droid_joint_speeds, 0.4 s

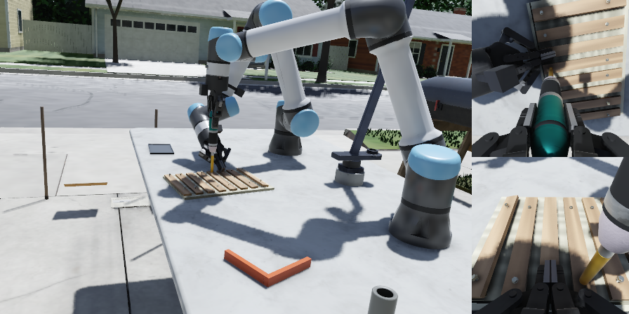R joints -5 22 133 133 34 62, 450 -119 37, -15 84 -52, 98 18 0, 0. L joints 39 26 81 107 91 40, 489 -104 198, 2 0 -100, 0 100 0, 29. Camera 846 1185 443, -31 -91 -26, -95 31 7

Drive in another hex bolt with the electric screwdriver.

[0.00, 0.00, 0.00, 0.00, 0.00, 0.00, 1.00, -0.03, 0.01, -0.11, -0.10, 0.00, -0.03, 0.77]
